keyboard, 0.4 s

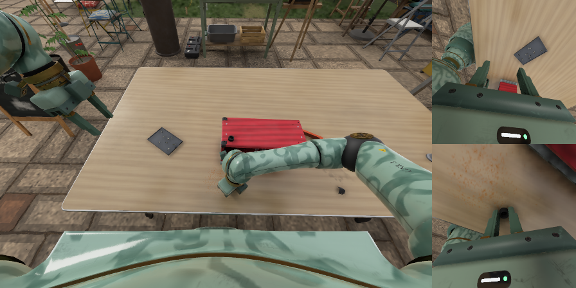R 62 569 161, 0 100 0, 78 0 63, 20. L -327 311 275, 22 97 -9, 6 8 99, 60. Base. Head 0 57. Camera 584, 0 84 54, 100 0 0

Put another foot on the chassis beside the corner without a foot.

R> r8 x3
